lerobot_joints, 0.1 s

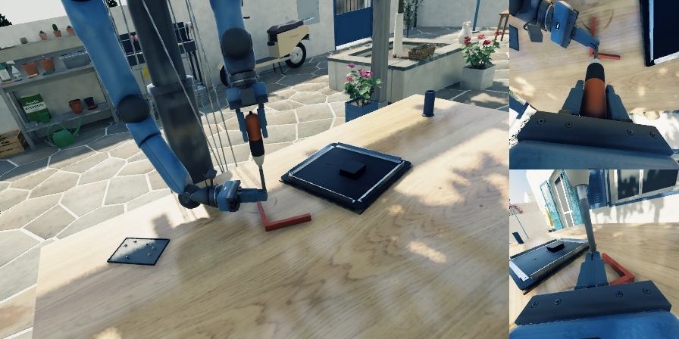R joints -16 7 38 136 -53 29, 496 36 834, 64 77 -1, 77 -64 1, 2. L joints -23 12 112 -1 -106 0, 509 39 1026, 29 -10 -95, 38 93 2, 39. Torso joints 776. Base. Camera 1183 -272 1342, -80 35 -49, 47 87 -16
{"right_j1.pos": -16.2, "right_j2.pos": 7.4, "right_j3.pos": 38.0, "right_j4.pos": 136.0, "right_j5.pos": -53.4, "right_j6.pos": 29.4, "right_grip.pos": 2, "left_j1.pos": -22.9, "left_j2.pos": 12.0, "left_j3.pos": 111.9, "left_j4.pos": -1.2, "left_j5.pos": -106.2, "left_j6.pos": 0.1, "left_grip.pos": 42, "t1.pos": 775.6, "forward.pos": 0.0, "left.pos": 0.0, "turn_left.pos": 0.0}

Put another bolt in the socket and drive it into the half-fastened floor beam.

{"right_j1.pos": -16.2, "right_j2.pos": 7.4, "right_j3.pos": 38.1, "right_j4.pos": 136.2, "right_j5.pos": -53.6, "right_j6.pos": 29.3, "right_grip.pos": 5, "left_j1.pos": -22.9, "left_j2.pos": 11.9, "left_j3.pos": 111.8, "left_j4.pos": -1.1, "left_j5.pos": -106.1, "left_j6.pos": 0.1, "left_grip.pos": 31, "t1.pos": 775.7, "forward.pos": 0.0, "left.pos": 0.1, "turn_left.pos": 0.0}
